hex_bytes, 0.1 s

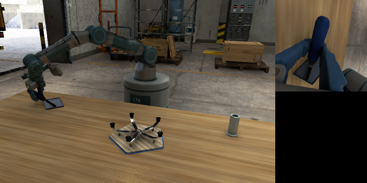R -568 458 1198, -17 87 46, 47 -34 81, 28. Base. Camera 1265, 0 34 94, 100 -1 0

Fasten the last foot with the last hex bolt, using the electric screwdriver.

7F58047E97F382F809FFF800800800
